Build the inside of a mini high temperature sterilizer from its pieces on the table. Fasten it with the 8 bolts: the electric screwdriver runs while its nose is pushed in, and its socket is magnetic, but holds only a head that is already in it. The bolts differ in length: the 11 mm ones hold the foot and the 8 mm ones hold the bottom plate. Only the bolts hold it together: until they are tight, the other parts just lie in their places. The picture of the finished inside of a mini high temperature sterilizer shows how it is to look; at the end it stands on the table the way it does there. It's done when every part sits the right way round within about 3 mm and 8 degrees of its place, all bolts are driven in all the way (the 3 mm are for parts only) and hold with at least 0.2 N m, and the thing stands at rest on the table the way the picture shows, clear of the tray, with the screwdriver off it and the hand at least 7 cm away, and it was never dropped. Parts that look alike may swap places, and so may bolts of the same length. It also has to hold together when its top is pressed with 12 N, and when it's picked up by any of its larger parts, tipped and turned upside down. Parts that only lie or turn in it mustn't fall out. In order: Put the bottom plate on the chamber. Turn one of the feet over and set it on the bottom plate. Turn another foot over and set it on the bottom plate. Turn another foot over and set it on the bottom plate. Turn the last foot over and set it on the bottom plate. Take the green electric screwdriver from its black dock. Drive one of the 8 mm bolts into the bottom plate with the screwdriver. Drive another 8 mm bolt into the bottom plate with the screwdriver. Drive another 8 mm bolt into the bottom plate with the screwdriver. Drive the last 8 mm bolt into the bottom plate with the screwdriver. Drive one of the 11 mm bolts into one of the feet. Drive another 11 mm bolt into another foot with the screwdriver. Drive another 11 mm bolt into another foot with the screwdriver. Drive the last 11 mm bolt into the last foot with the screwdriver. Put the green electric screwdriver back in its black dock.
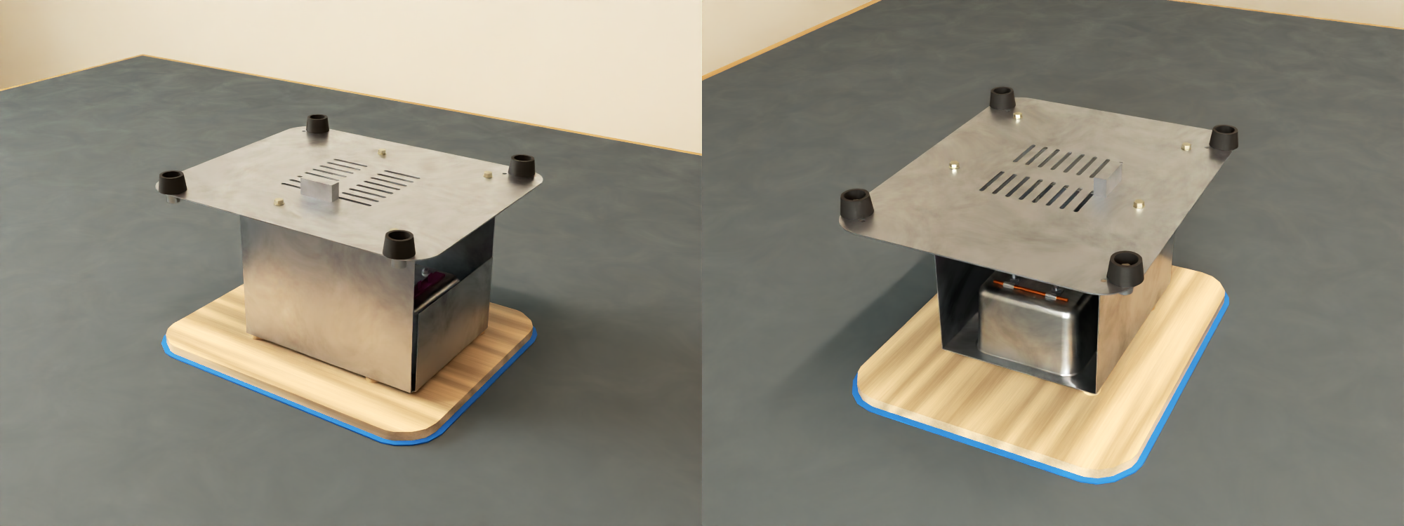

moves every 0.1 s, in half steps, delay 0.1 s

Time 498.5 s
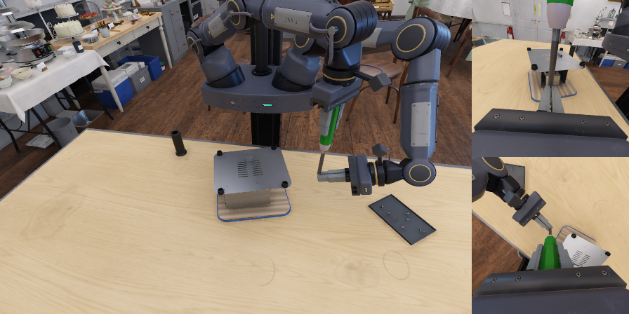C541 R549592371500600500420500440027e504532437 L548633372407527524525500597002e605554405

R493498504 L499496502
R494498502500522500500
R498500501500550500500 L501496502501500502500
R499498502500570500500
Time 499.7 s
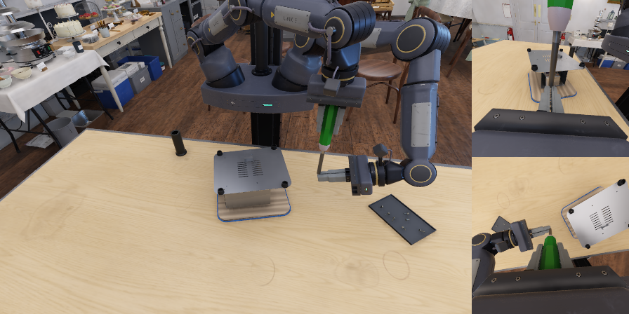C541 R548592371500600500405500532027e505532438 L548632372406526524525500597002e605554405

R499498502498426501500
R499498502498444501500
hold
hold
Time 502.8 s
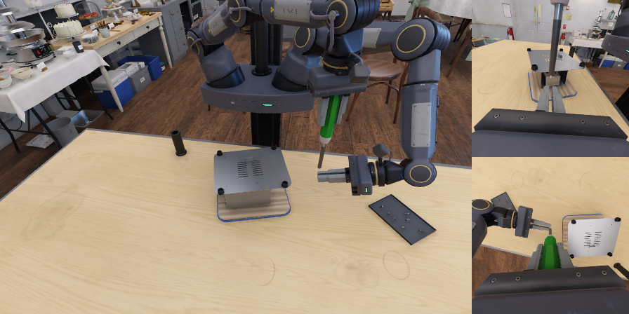C541 R548586371500600499401500489027e505532437 L548633372406526524525500597005e605554405

hold
hold
hold
hold
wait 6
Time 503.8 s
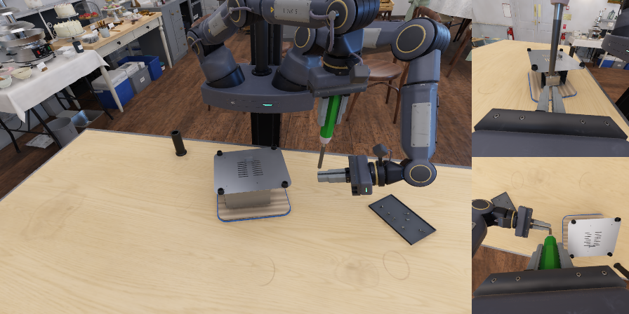C541 R548586371500600499401500489027e505532437 L548633372406526524525500597005e605554405

hold
R493496504 L501496504499500498504
R482498503 L507494502
R463498500 L520492497497502497500
R437498499 L534496488492504492500
R416500498 L550502480483506482500
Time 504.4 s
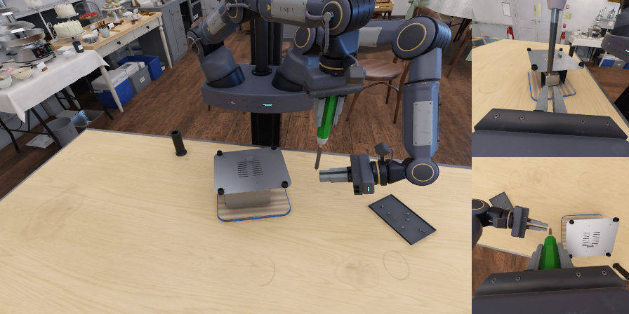C541 R543586371500600499401500489027e500526438 L551632371407528524526501597009e605553406

R402502500e449450510 L563512474472510473500
R396502498 L574520467463514463500
R393500496 L581532461459518455500
R395500494 L582536459457520450500
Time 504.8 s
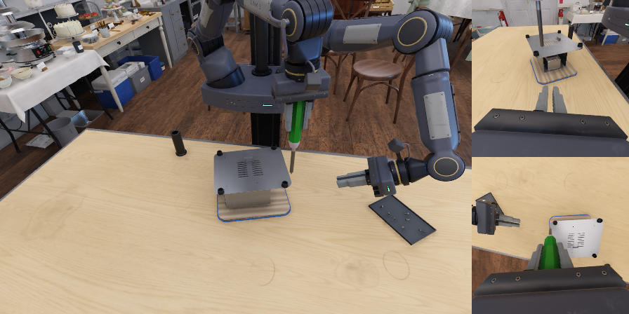C541 R524587370500600499401500489027e488516441 L565635365418552523535514593009e604548406

R395500494 L586538460456524448500
R397498495 L584532460461528449500
R392498493 L591532460462532446500
R398500493 L587530461466532445500
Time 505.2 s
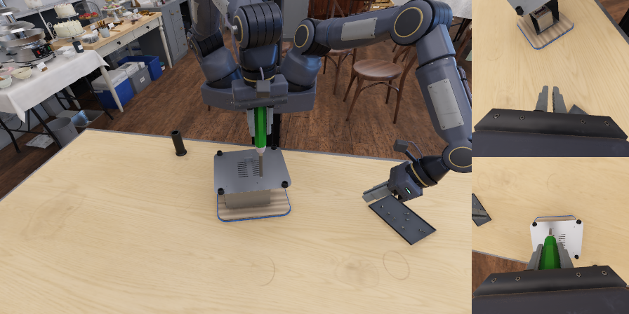C541 R502588368500600499401500489027e476511441 L583643356446583515558523578009e599543405

R407500495 L589528461470534444500
R425498498 L585528462475534447500
R449498502 L573530465478530452500
R471496502 L557530474484522463500
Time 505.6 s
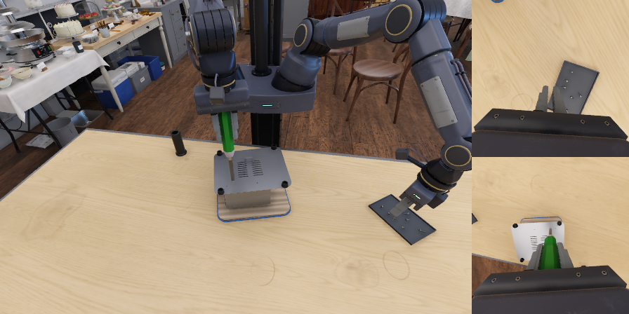C541 R485588366500600499401500489027e468510442 L601650347483598505581511558009e593542403

L537528484491514475500
L521524492496508485500
L505518496
L498510501
